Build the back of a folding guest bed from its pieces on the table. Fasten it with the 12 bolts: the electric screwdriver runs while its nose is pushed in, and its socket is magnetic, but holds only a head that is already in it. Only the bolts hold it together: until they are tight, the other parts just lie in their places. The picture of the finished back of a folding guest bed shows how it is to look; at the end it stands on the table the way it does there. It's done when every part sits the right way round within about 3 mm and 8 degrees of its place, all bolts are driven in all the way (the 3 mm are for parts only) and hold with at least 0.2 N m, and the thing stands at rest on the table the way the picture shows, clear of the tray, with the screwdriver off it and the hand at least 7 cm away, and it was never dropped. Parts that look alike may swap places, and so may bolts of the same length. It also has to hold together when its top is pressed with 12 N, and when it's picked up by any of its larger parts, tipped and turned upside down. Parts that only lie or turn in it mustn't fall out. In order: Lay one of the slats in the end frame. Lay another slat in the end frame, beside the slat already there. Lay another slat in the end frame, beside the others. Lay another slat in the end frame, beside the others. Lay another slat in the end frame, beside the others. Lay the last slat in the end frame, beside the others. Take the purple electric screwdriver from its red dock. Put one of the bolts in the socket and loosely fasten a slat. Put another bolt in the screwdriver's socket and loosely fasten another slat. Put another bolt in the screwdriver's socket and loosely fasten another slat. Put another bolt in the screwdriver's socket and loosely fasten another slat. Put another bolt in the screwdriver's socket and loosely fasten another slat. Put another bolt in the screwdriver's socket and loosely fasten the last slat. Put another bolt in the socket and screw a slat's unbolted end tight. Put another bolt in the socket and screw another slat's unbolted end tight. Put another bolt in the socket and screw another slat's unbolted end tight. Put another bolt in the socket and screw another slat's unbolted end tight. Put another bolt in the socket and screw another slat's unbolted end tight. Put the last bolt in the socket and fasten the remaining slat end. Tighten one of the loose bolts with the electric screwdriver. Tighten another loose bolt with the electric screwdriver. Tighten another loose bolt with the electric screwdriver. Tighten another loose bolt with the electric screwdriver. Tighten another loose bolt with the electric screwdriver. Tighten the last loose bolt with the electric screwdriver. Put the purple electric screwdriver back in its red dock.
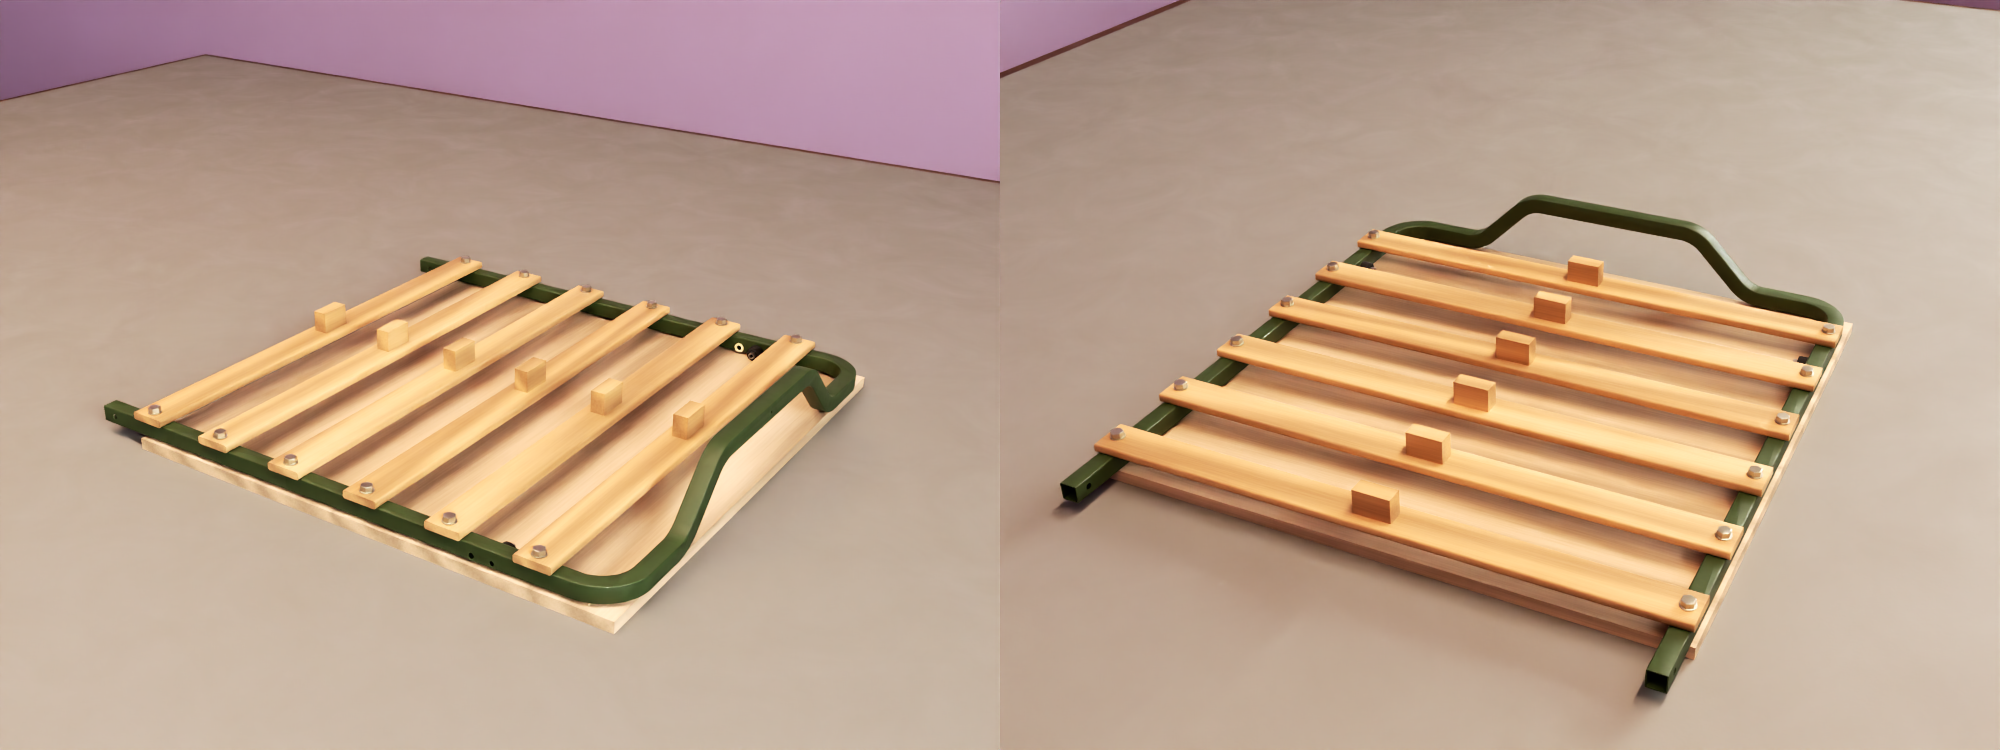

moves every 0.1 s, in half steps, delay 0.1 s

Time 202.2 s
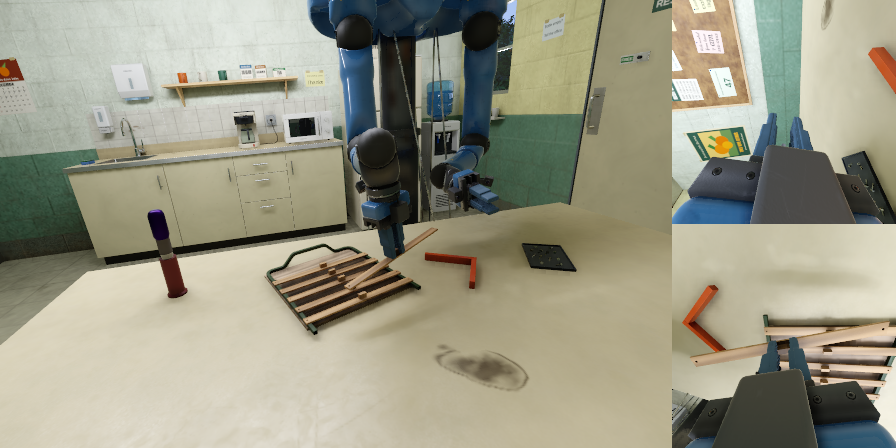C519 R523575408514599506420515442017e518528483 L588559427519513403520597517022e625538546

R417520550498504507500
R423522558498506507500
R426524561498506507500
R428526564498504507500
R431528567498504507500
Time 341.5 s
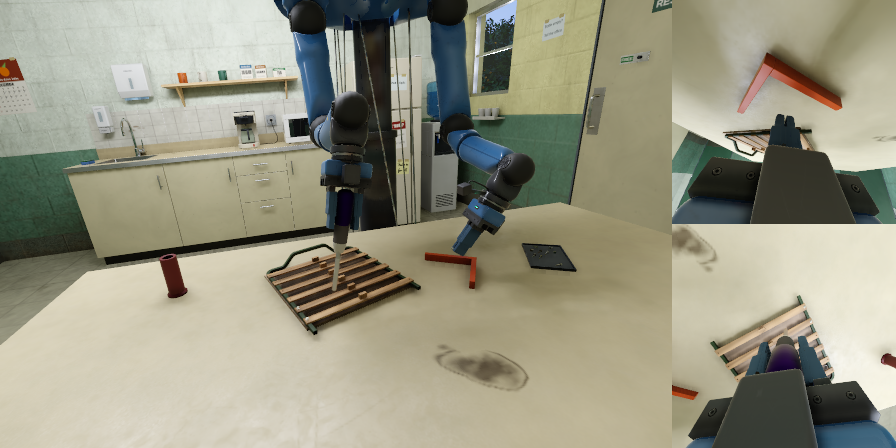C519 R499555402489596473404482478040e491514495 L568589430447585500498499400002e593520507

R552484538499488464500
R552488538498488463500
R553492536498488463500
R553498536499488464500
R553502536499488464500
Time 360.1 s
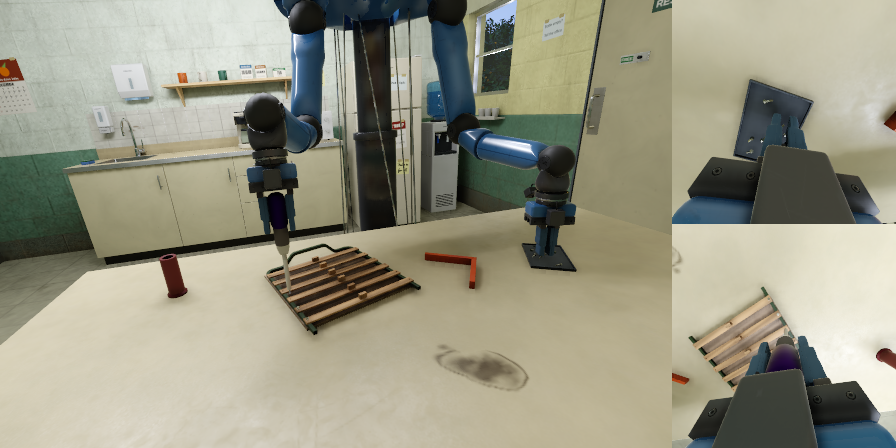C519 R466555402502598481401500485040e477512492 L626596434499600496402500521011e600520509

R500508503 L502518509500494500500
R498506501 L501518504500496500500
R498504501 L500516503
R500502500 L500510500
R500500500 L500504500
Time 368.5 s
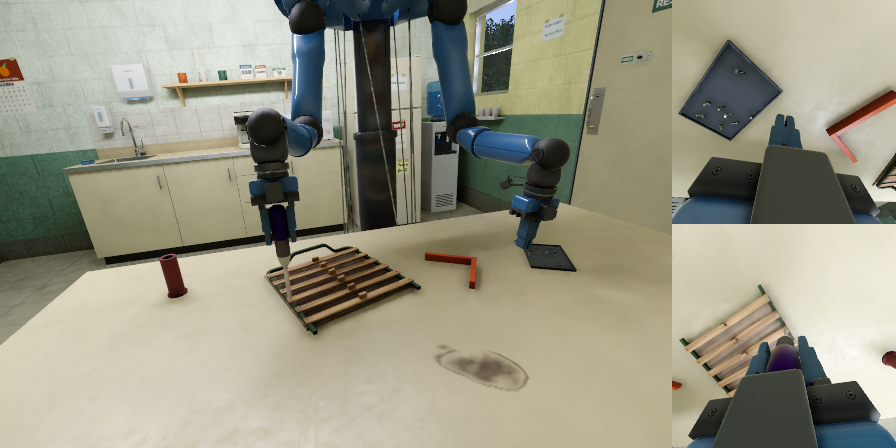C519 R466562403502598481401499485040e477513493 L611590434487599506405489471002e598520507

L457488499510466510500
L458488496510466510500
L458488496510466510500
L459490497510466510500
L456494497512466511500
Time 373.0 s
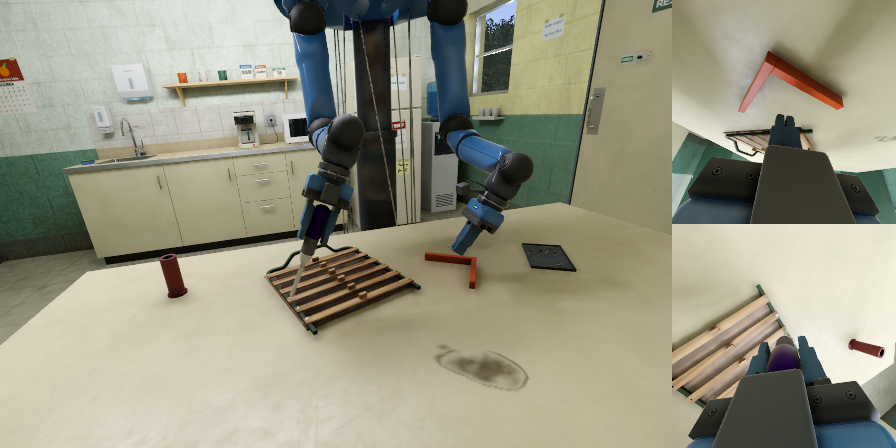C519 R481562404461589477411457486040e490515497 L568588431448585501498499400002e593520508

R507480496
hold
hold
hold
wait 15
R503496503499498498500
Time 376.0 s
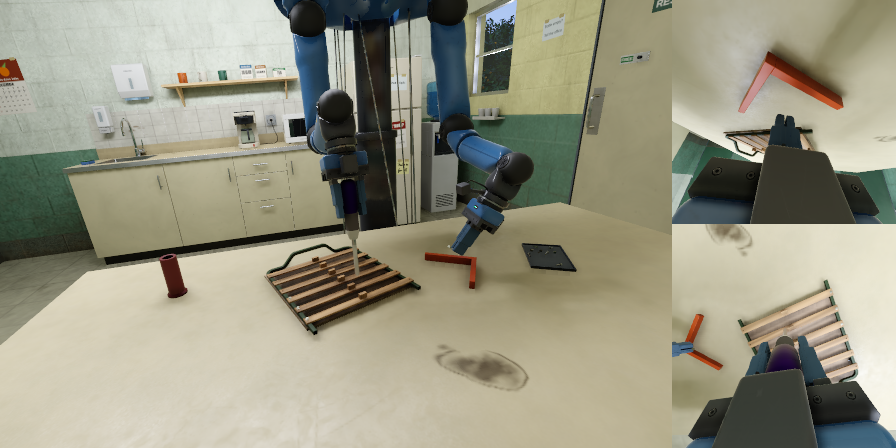C519 R505553414511596473404503471040e488519506 L568588431448585501498499400002e593520508

R558494527498488463500
R558496527496488464500
R557500525498488466500
R556504527499488464500
R556508527498488463500
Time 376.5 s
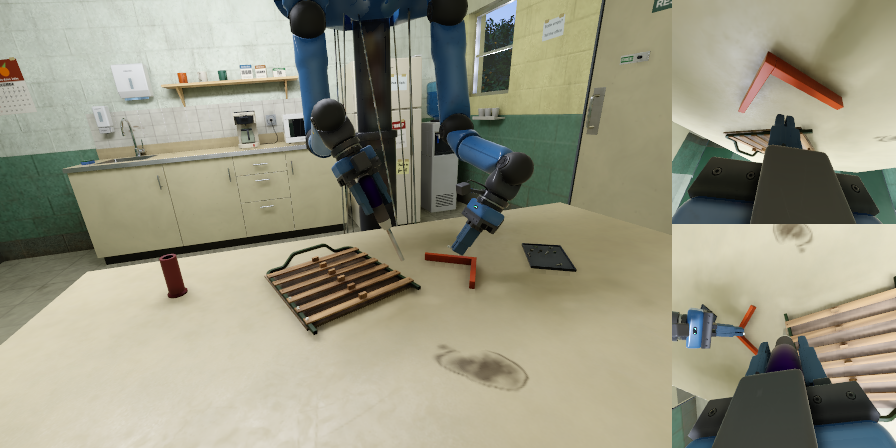C519 R521553421545586475414533460040e486521513 L568588431448585501498499400002e593520508

R553510526498490463500
R549508525498490466500
R545504523499490470500
R534502519499492477500
R523500512500496484500
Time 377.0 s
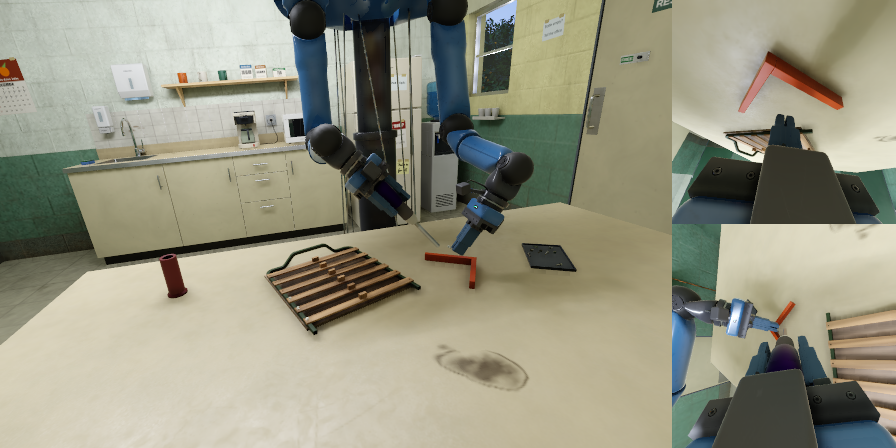C519 R535555428571567480433557452040e485522519 L568588431448585501498499400002e593520508

R511498507499498493500
hold
hold
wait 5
R500498500500500497500
hold
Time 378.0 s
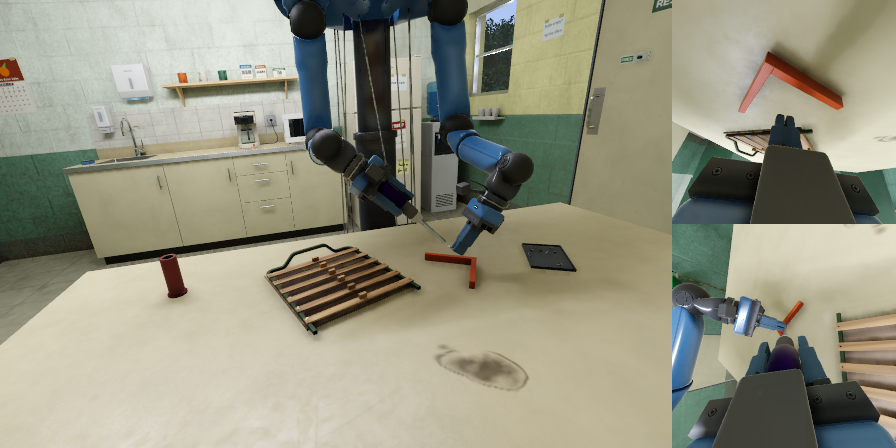C519 R537555429574564481436560451040e485522520 L568588431448585501498499400002e593520508

R498498501500500500500
hold
hold
hold
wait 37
L507498502
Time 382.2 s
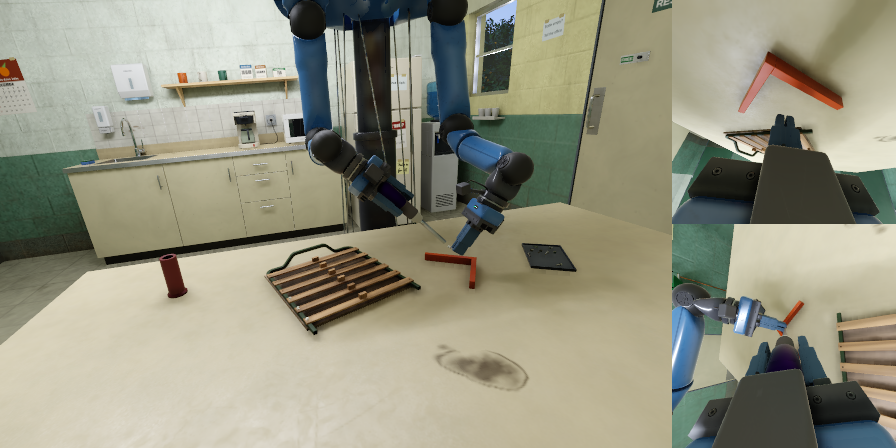C519 R537555429575564481437560452040e485522520 L568588431448585501498499400002e593520508

L525496502501498494500
L548494505501494486500
L572488503501492479500
L588488503501492476500
L595492502501492473500
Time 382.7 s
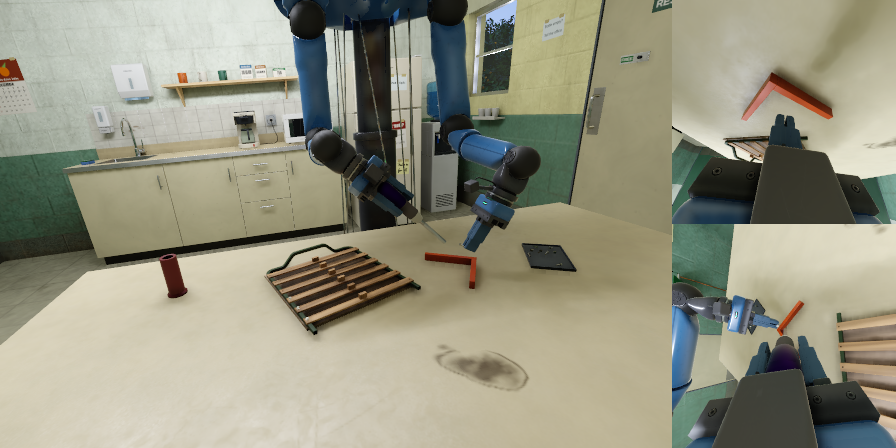C519 R537555429575564481437560452040e485522520 L578587431456590499502500400002e594521510

L598500502503490472500
L601508503503490472500
L601516503501492470500
L598524502501492470500
L595530502503490472500
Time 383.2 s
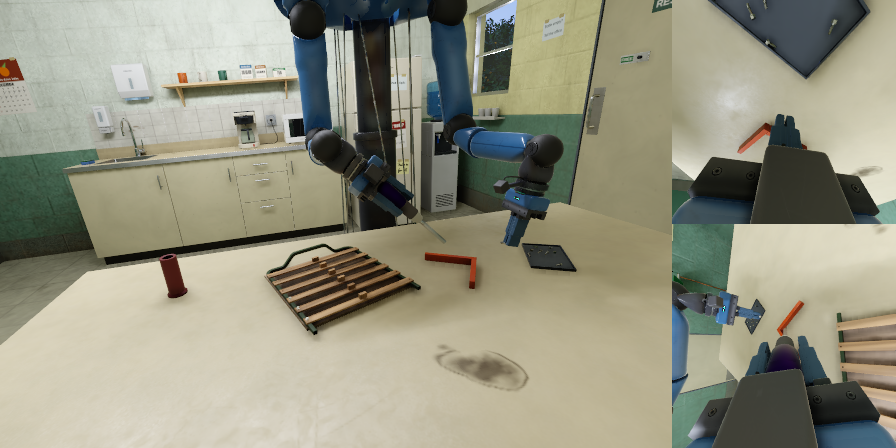C519 R537555429575564481437560452040e485522520 L605588433480598498510501401002e597520510

L592532502501490473500
L582532502501492476500
L561532502500496482500
L537530501500498487500
L517526502
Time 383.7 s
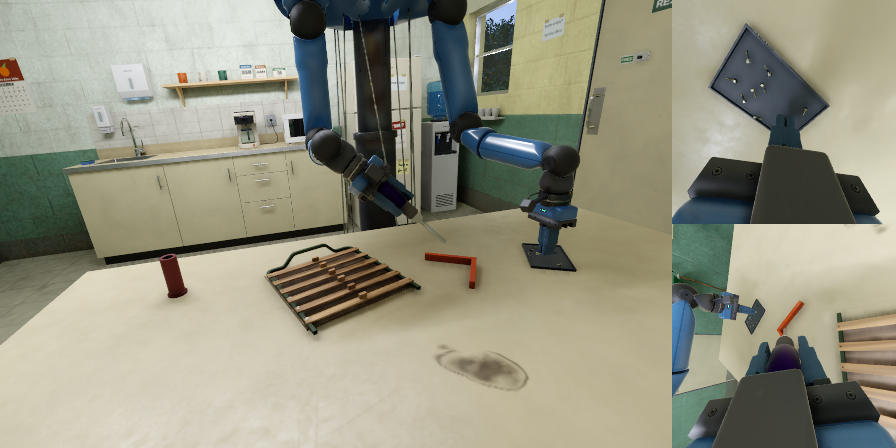C519 R537555429575564481436560452040e485522520 L628597434502600500518500402002e601519506

L504520502
hold
L498502501500500500515
L500498500500500500507
L500498500
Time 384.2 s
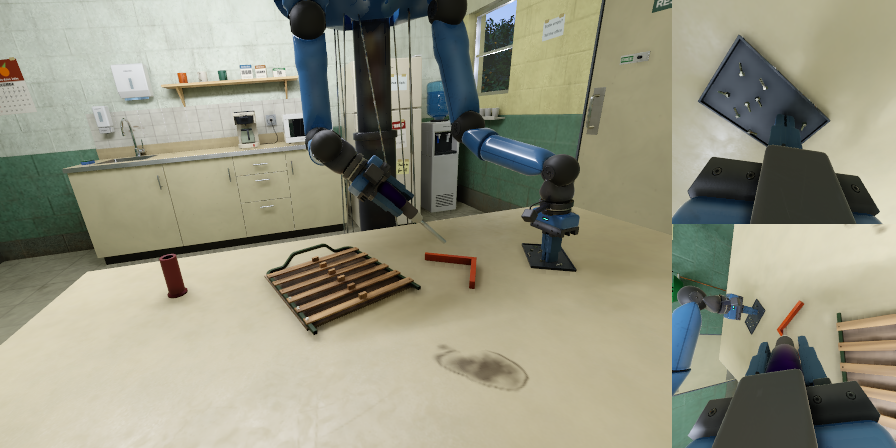C519 R537555429575564481437560452040e485522520 L630601434504600500518499402002e601519505

hold
hold
hold
hold
hold
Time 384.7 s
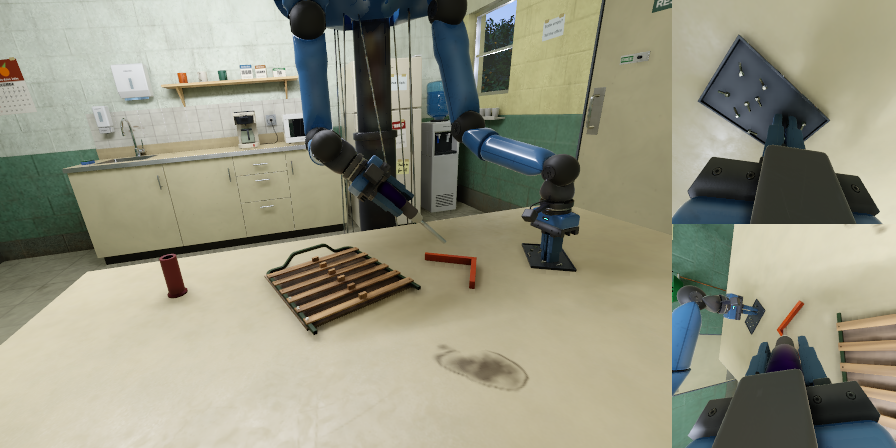C519 R537555429575564481436560452040e485522520 L630601434504600500518499402007e601519505

hold
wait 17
L500490500
L498472501
L500460503
L501458502
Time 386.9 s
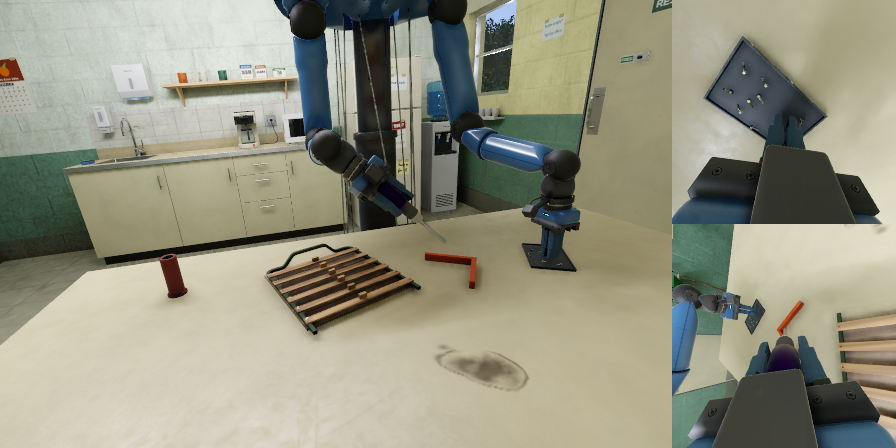C519 R537555429575564481437560452040e485522520 L630597434504600500518499402007e601519506

L501474502
L501506502
L503522500
hold
L500502500
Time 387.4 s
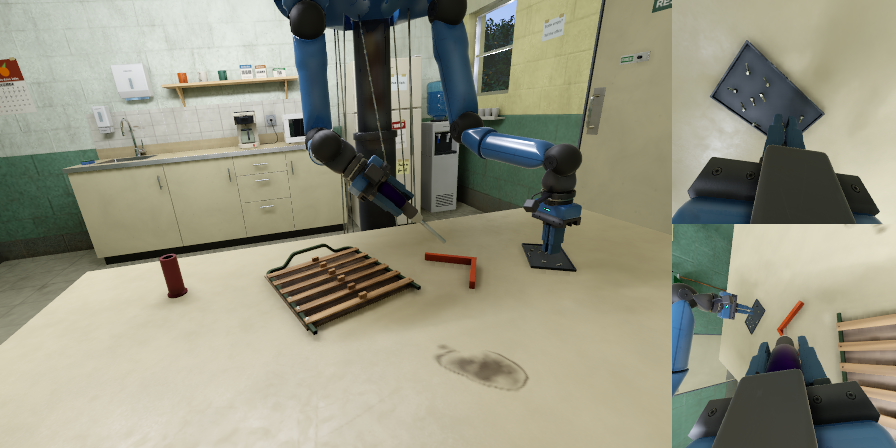C519 R537555429575564481436560452040e485522520 L630595434504600500518499402007e601519507

hold
hold
hold
hold
hold
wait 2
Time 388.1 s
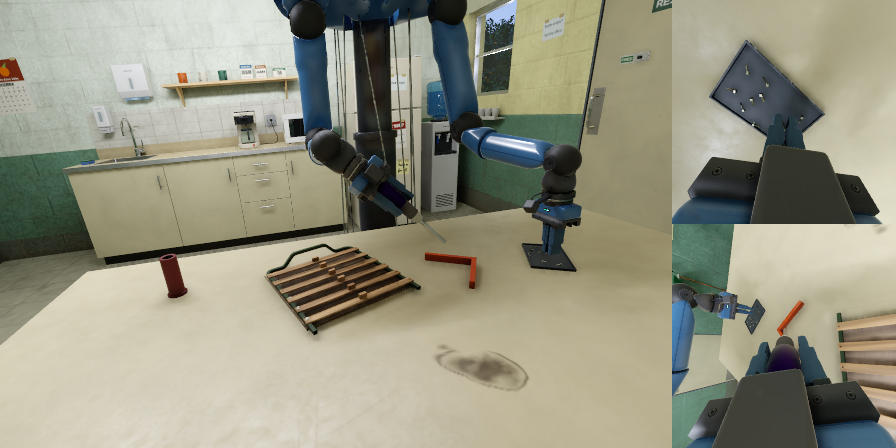C519 R537555429575564481436560452040e485522520 L630595434504600500518499402007e601519507

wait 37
L500504500
L496516498
L493526495
L495524497
L498518501
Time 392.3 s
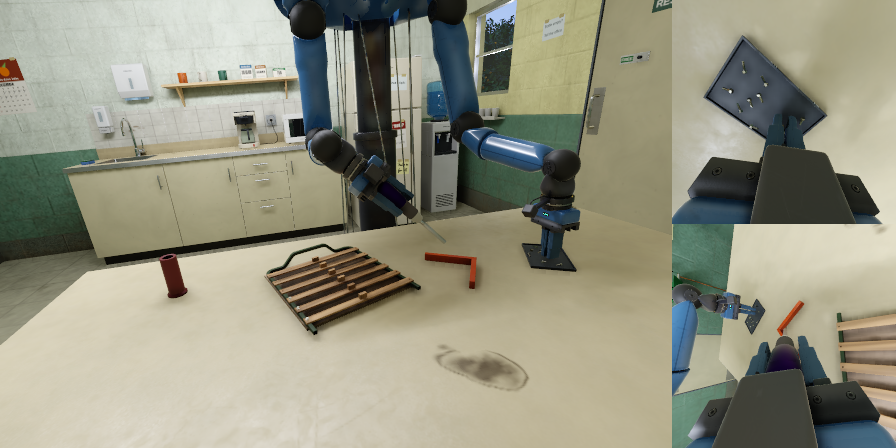C519 R537555429575564481436560452040e485522520 L629599433504600500518499402007e601519505

hold
hold
L500500500
L500500500498500501493
hold
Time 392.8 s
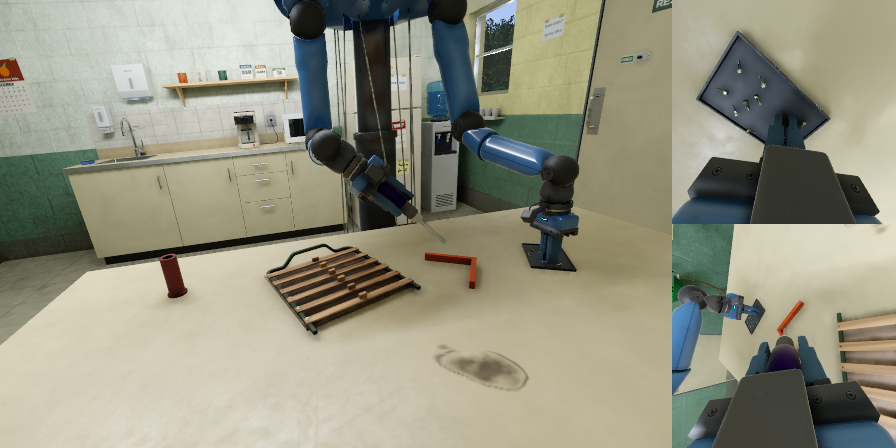C519 R537555429575564481437560452040e485522520 L629601433504600500518499402007e601519505

hold
hold
hold
hold
hold
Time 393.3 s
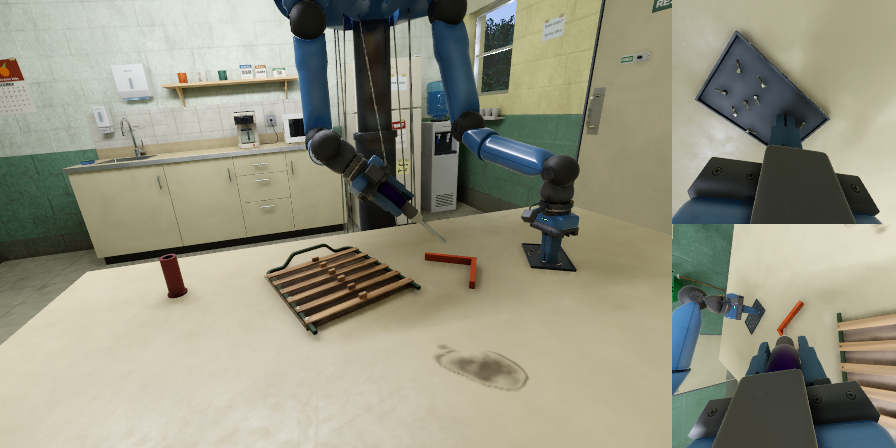C519 R537555429575564481436560452040e485522520 L629601433504600499518499402002e601519505

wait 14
L498494501
L496476501501500502500
L480460501499502506500
L446458498500504516500
L417462496499508524500
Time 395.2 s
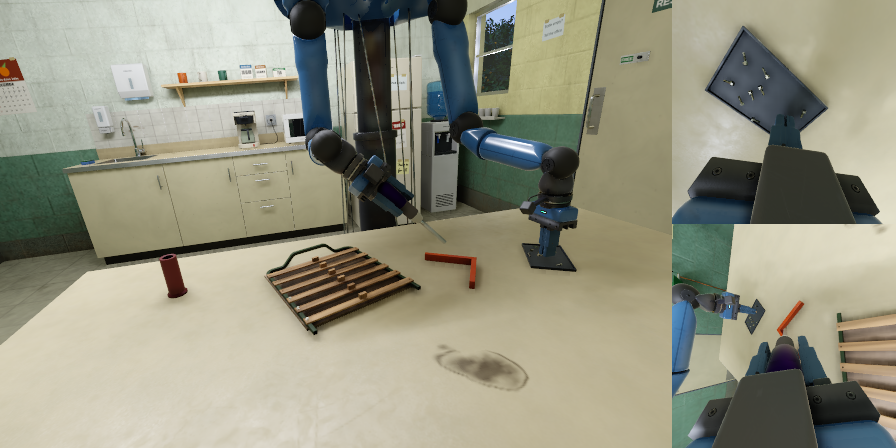C519 R537555429575564481437560452040e485522520 L626595433500600499517499402002e600519507

L401464499499510527500
L396466500499510530500
L395472498500510531500
L392482498498510533500
L391496499498510533500
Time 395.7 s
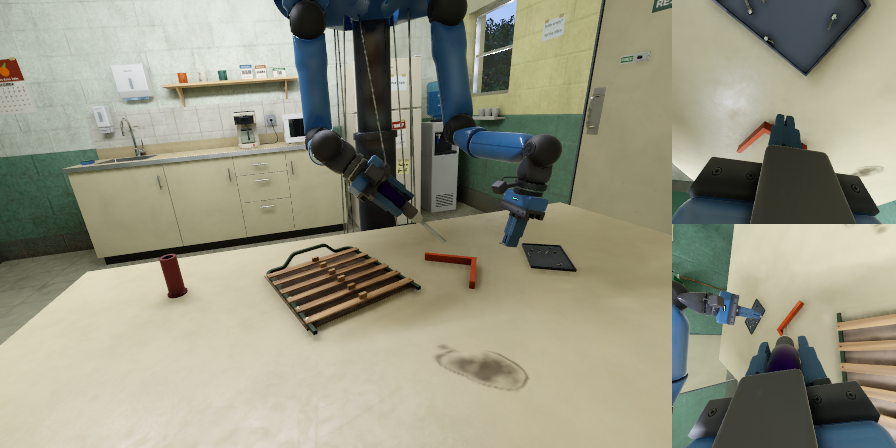C519 R537555429575564481437560452040e485522520 L598587432475597499508501400002e597520510

L392506498500510531500
L399510497499510530500
L414510496498508525500
L436508498498506520500
L460502499497504513500
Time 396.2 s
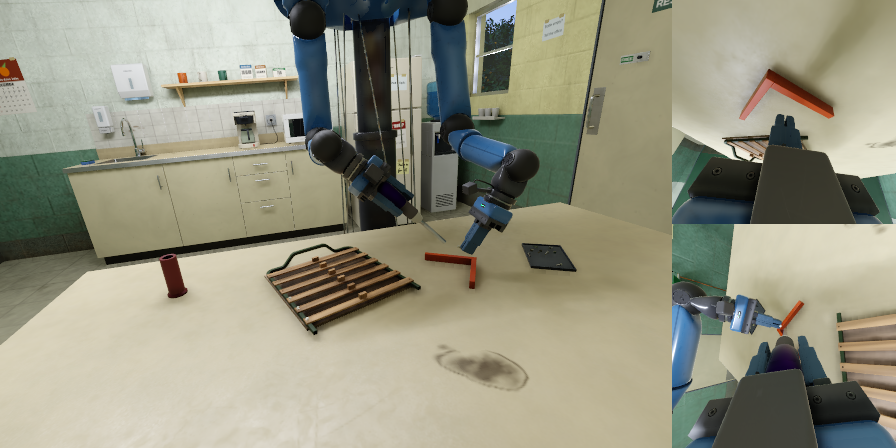C519 R537555429575564481436560452040e485522520 L572589430451587500499500400002e594520508

L482500500
hold
L500500503501500502500
hold
hold
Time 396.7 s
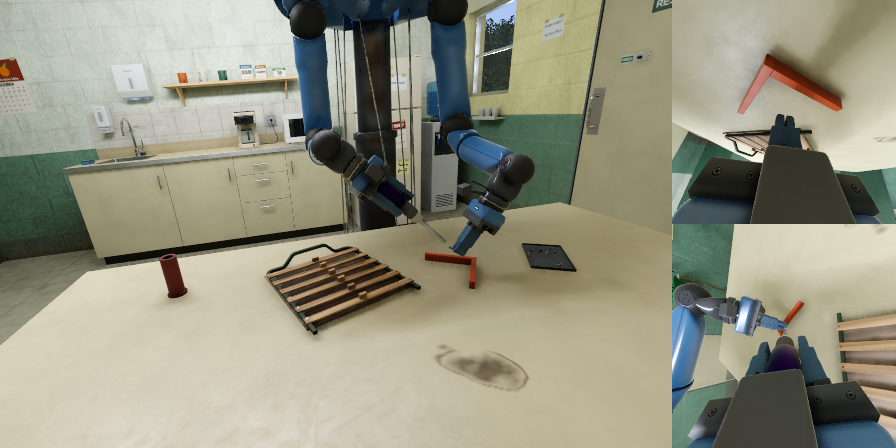C519 R537555429575564481437560452040e485522520 L568589430447585500498499400002e593520507

hold
L500498500
hold
hold
L500500500
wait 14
L498496501
L498494501
L496492501
